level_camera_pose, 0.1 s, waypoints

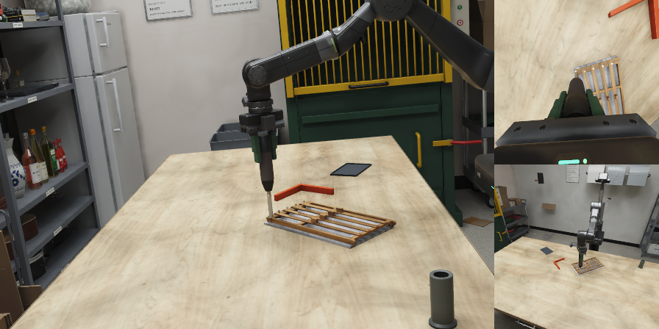R 10 360 1555, 0 100 -2, 88 1 47, 36. Base. Camera 1312, -3 24 97, 99 11 0
R503590639500600498588501547036 B500500500

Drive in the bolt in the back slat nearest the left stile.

R503590643500599490588505547026 B500501500
